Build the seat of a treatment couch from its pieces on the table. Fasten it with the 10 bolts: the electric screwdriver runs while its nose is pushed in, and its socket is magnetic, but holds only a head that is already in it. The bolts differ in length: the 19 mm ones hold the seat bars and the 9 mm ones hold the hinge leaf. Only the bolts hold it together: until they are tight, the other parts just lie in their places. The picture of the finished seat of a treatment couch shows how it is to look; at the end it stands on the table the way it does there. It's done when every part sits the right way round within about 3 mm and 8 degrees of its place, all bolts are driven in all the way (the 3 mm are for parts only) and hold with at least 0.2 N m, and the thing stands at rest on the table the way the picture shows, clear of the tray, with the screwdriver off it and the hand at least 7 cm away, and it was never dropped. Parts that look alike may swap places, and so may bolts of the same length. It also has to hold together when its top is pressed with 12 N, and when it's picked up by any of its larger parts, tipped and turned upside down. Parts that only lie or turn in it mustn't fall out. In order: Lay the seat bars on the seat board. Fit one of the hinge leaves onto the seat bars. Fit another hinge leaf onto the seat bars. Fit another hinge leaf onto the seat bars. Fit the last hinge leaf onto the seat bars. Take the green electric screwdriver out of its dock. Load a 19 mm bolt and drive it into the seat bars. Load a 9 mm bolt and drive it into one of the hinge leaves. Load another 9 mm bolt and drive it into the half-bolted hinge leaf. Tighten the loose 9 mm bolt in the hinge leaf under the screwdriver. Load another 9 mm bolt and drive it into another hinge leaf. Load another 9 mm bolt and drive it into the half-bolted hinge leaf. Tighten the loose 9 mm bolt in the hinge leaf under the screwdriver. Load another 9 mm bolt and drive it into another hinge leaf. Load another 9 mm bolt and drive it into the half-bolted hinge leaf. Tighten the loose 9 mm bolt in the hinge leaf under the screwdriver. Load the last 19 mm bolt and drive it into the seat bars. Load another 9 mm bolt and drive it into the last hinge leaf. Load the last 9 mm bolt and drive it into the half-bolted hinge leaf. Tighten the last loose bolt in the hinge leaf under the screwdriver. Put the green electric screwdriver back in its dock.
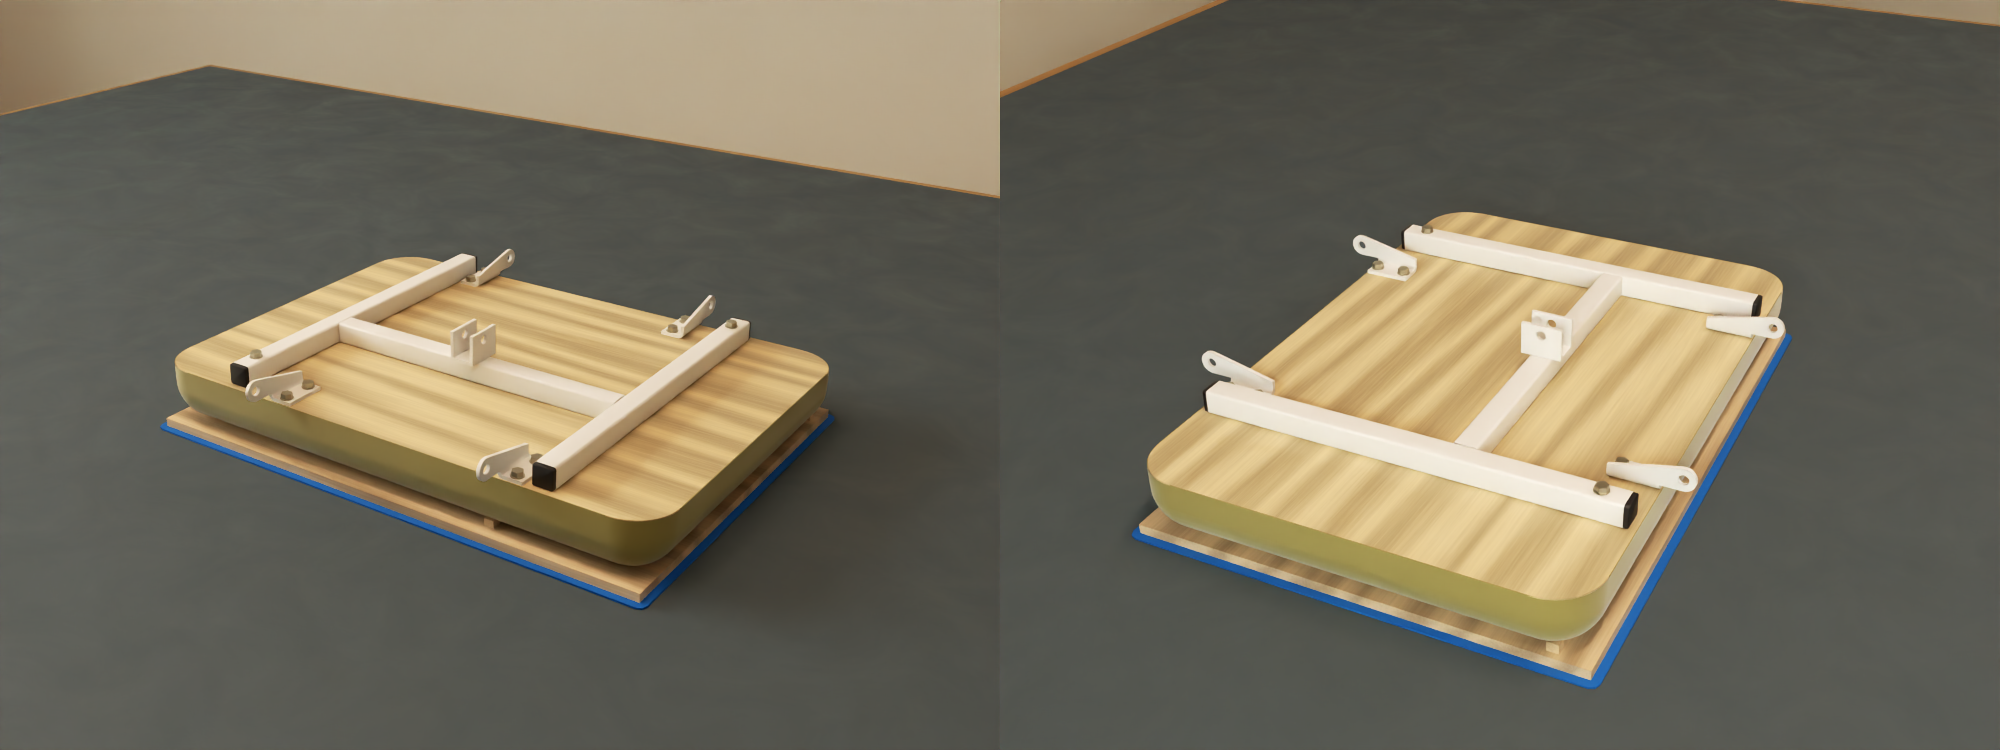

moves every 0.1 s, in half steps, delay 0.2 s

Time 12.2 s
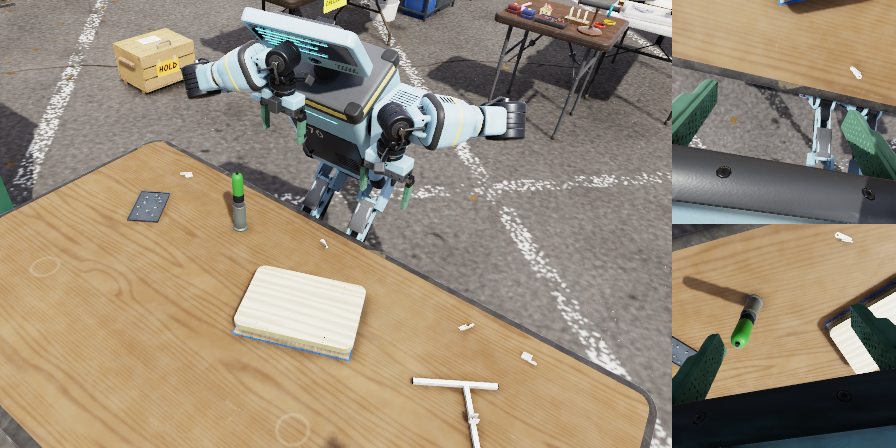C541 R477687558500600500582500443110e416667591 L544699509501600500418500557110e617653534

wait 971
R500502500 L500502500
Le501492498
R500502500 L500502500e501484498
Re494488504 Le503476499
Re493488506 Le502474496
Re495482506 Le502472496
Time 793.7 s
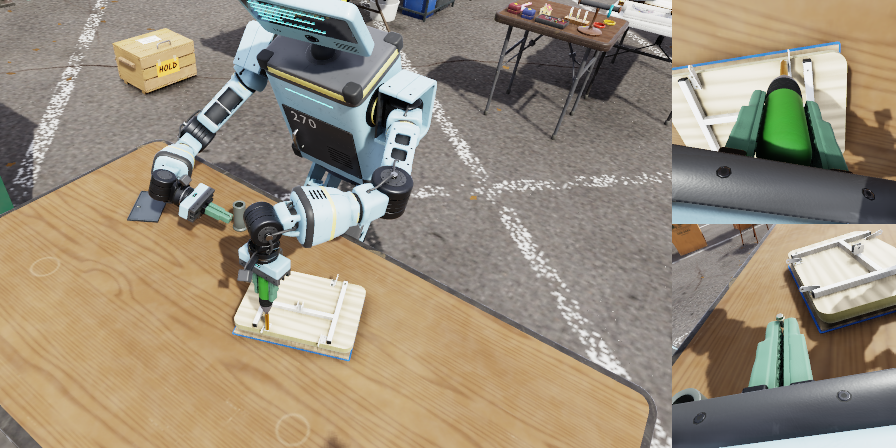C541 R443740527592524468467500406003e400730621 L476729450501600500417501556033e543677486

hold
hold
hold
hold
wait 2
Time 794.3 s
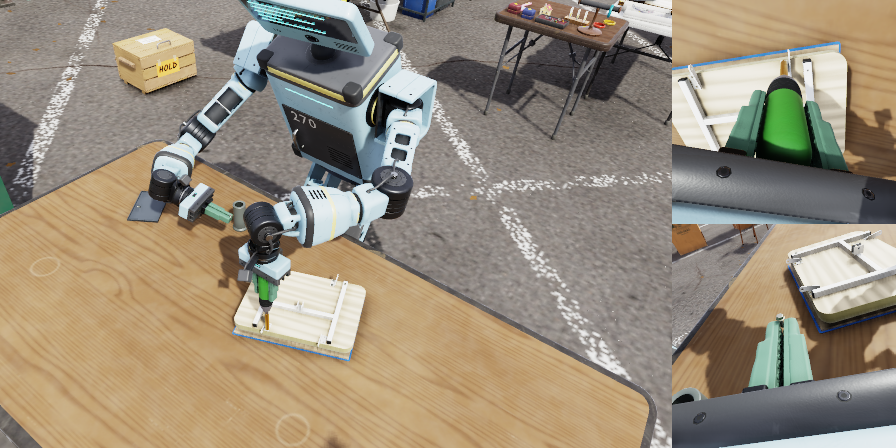C541 R442740527592524468467500406003e400730621 L476729450501600500417501556033e543677486

hold
hold
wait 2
L499498502
L497492501
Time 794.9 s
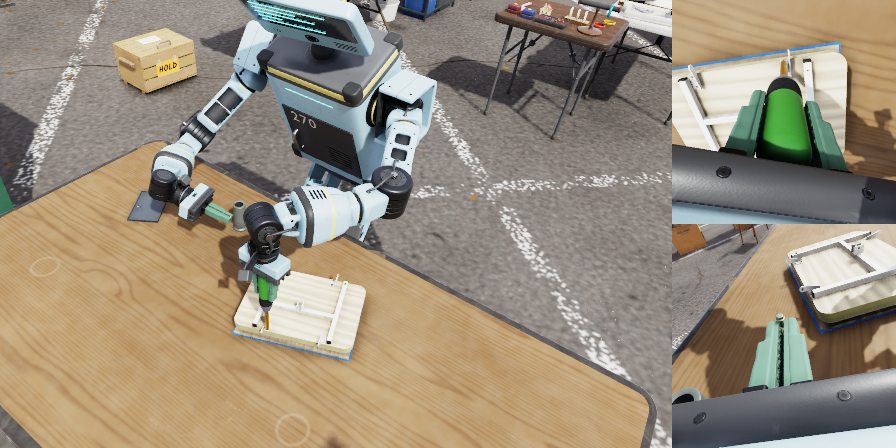C541 R442740527592524468467500406003e400730621 L476729450501600500417501556033e543677486

L494480508
L488468521
L481460542e501478498
L475462557
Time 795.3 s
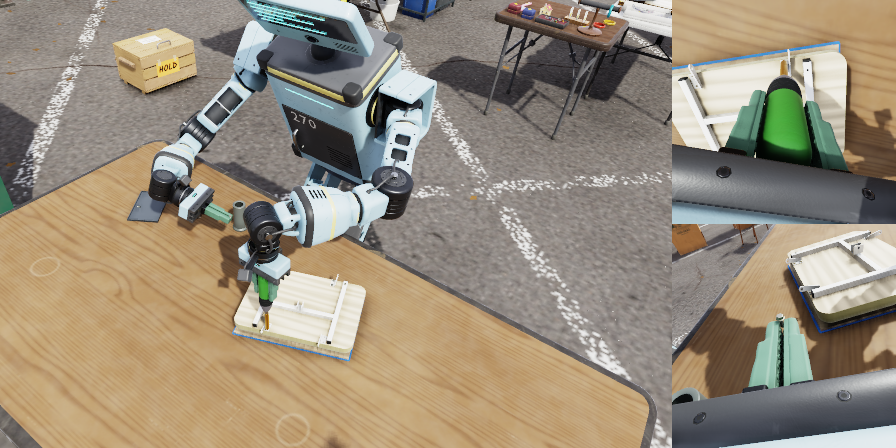C541 R442740527592524468467500406003e400730621 L475727451501600500417501556033e544675486

L470462572
L464464585
R500500500 L460468589
L458470593e471486507
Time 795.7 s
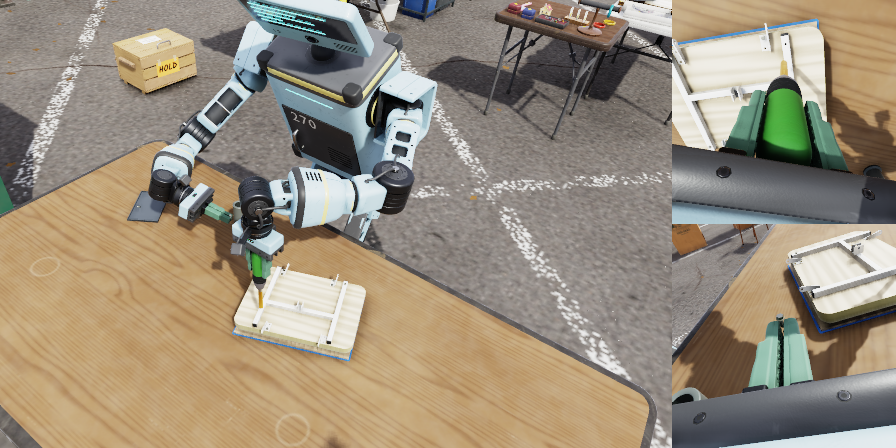C541 R442740527592524468467500406003e400730621 L469719465501600500417501556033e542672486

L457472590
L459474587
L460474589
L463470593e458482516
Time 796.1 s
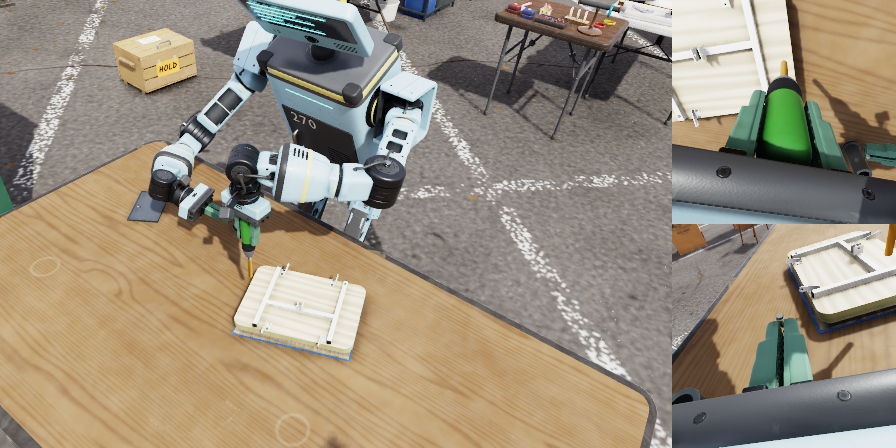C541 R442740527592524468467500406003e400731621 L460713484501600500417501556033e535669488

L462466595
L458464593
L458466589
L462468586
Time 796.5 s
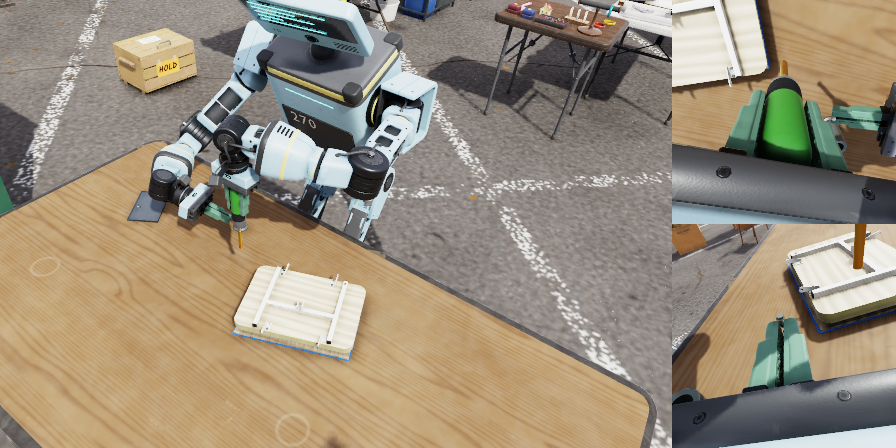C541 R442740527592524468467500406003e400730621 L451706505501600500417501556033e524666492

L467478573e455482528
L472490553
L481498533
L492502514
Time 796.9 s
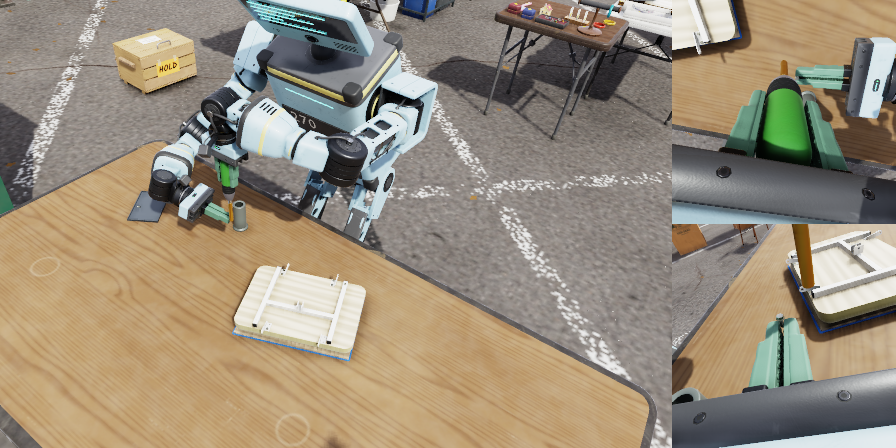C541 R442740527592524468467500406003e400730621 L444701520501600500417501556033e515663497

L498504504
hold
hold
hold
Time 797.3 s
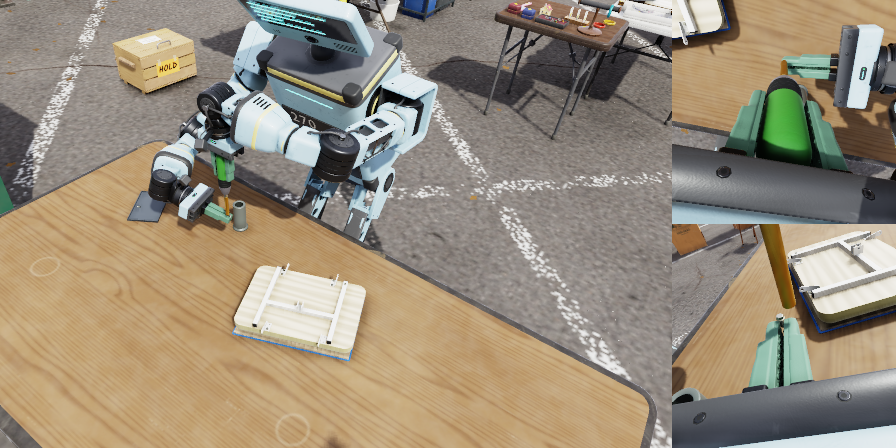C541 R442740527592524468467500406003e400731621 L441702525501600500417501556033e512663499

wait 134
L501500503
L503502508
L504506511
L504506511
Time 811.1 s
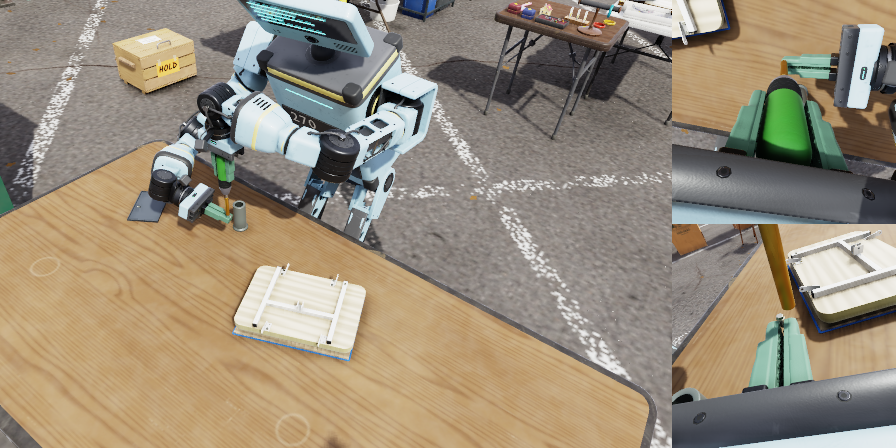C541 R442740527592524468467500406003e400731621 L441702525501600500417501556033e512663499

L504506506
L502506501
L501506498
L501506498
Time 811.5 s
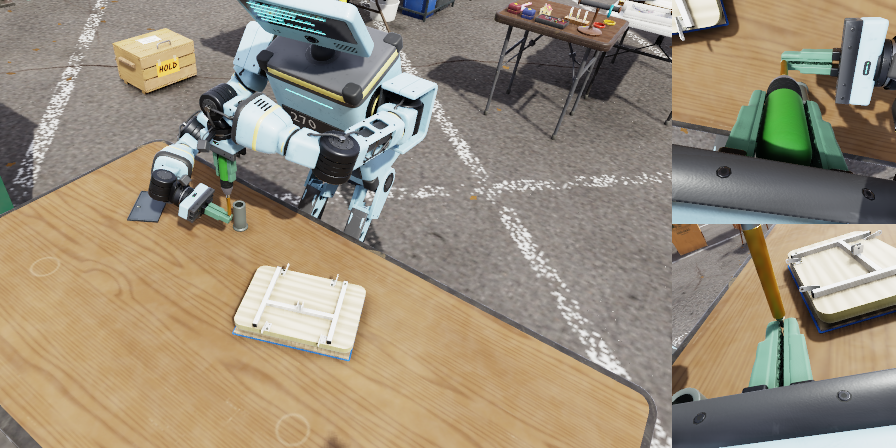C541 R442740527592524468467500406003e400731621 L442704527501600500417501556033e512664499

R500498500499500497500 L500506500
R501498498498500495500 L500504500
R503498499496500489500 L500504500
R503498499494500484500
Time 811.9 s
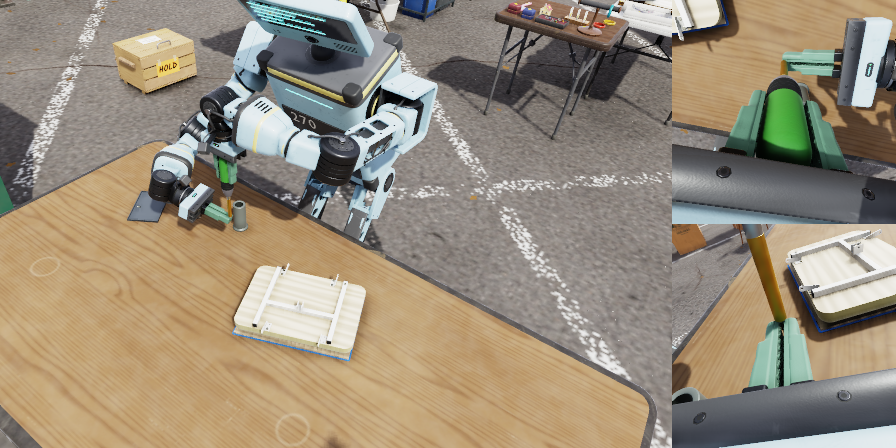C541 R442740527592524468467500406003e400731621 L442705527501600500417501556033e512665499

R503498499493500482500
R501496498492500479500
R501496498493500482500 L500504500
R501498498495500487500 L500508500
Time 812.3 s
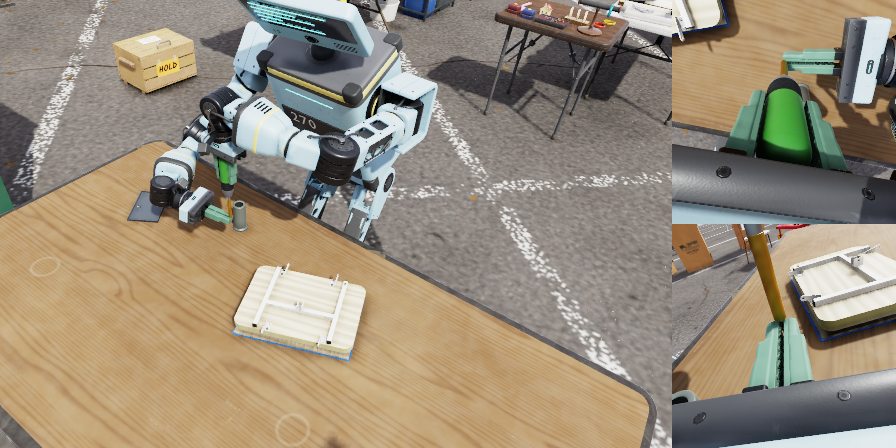C541 R443740527594511467467500406003e405734621 L442705527501600500417501556033e512665499

L500510500
L500512500
hold
hold
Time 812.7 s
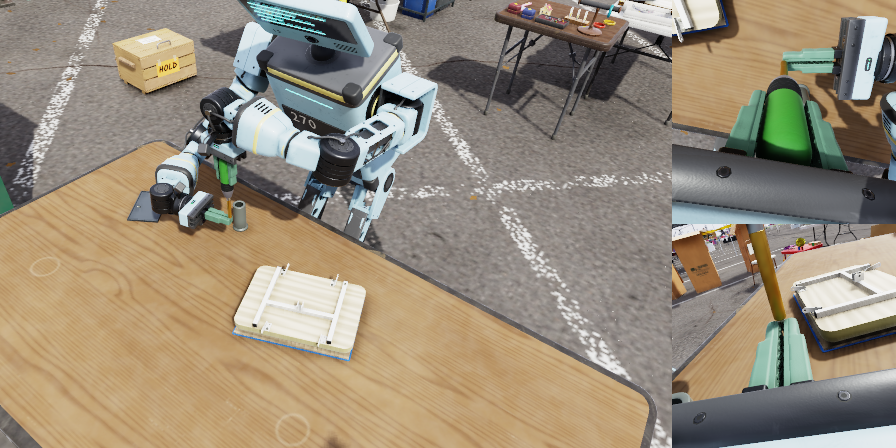C541 R443740526594503467467500406003e406735620 L442706527501600500417501556033e512665499

hold
L502504501
L504502502
L504498502
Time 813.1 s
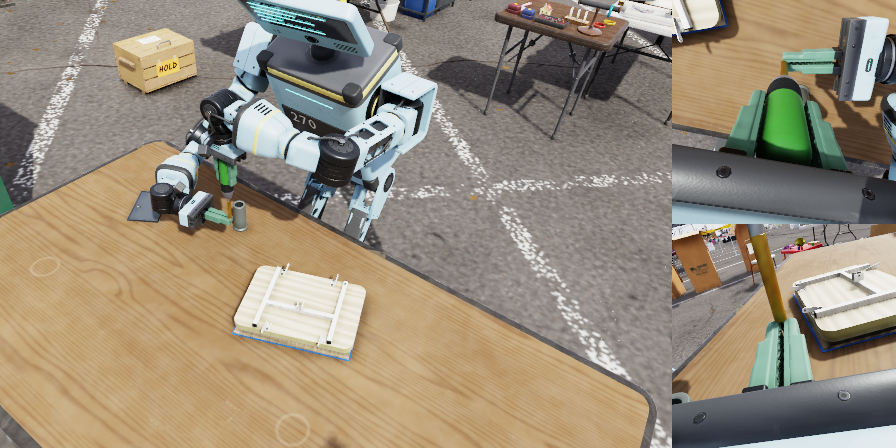C541 R443740526594504467467500406003e406735620 L442706527501600500417501556033e512666499

L502496501
L500496500
hold
L502498501
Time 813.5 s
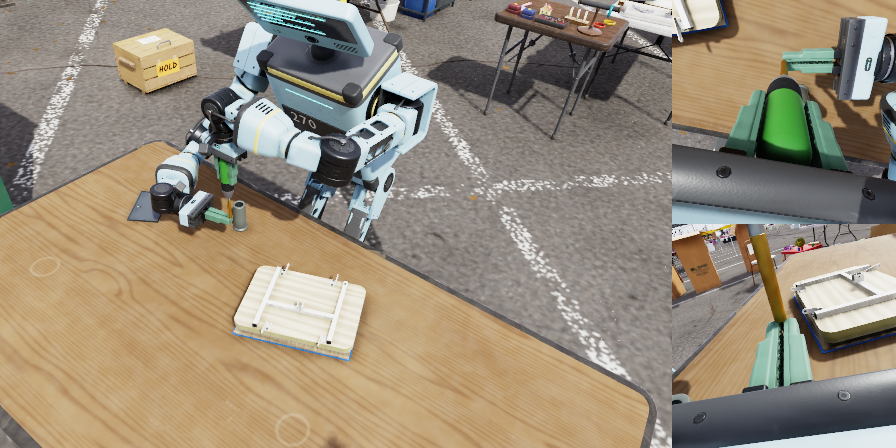C541 R443740526594503467467500406002e406735620 L442705527500600500417500556033e512665498

hold
hold
hold
hold
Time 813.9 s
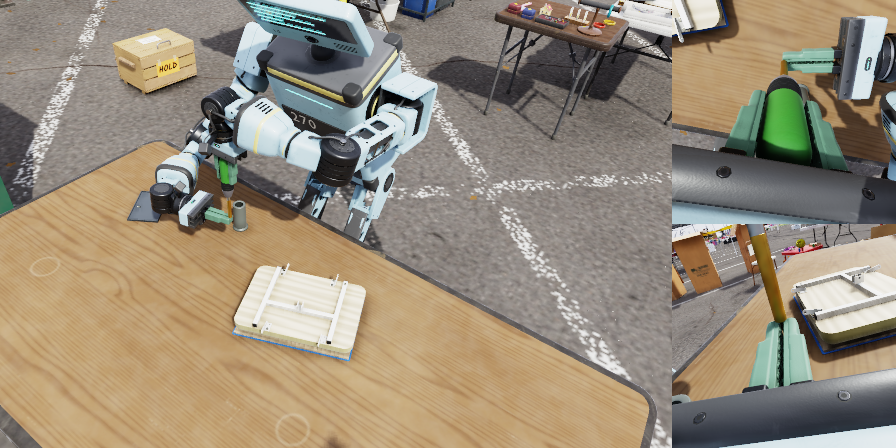C541 R443740526594503467467500406002e406735620 L442705527500600500417500556033e513665498

hold
hold
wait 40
R499500502500500500506
hold
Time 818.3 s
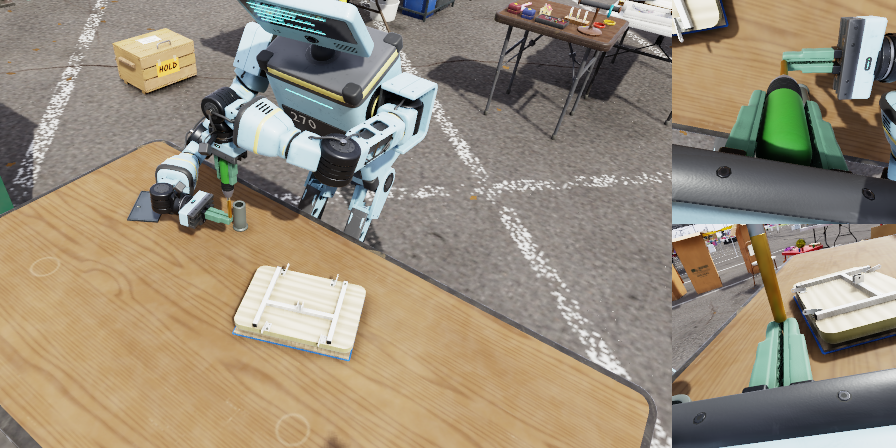C541 R443740526594503467467500406002e406735620 L442705527500600500417500556033e513665498

hold
hold
R497500501 L500496500
R492500503 L499490502
R481502509501500503500 L501482498
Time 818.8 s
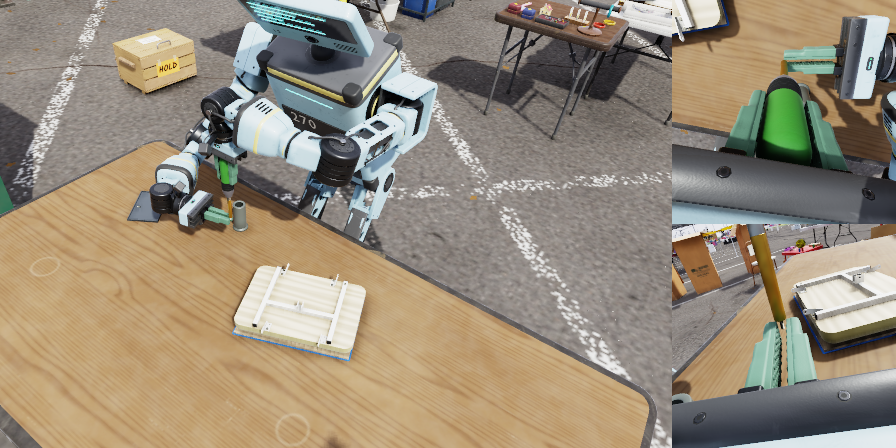C541 R443740526594503467467500406007e406735620 L443705527501600500417501556033e512665498

R471502516499500506500 L505476494e508476497
R457506527500500515500e472480523 L512478479e519464491
R443514538500498529500 L517486462
R433522551500498539500 L523498444e538492480
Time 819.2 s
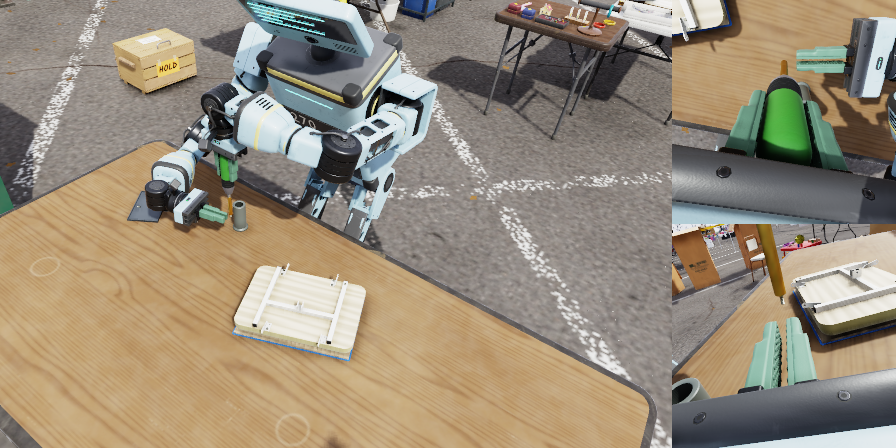C541 R436741530594508467467498406007e402733623 L444701525501600500418501557033e514661498

R431532561500496548500 L529518430
R426530563501492553500 L534522419
R423530564502490555500 L538524416
R423528564503490556500 L538522414
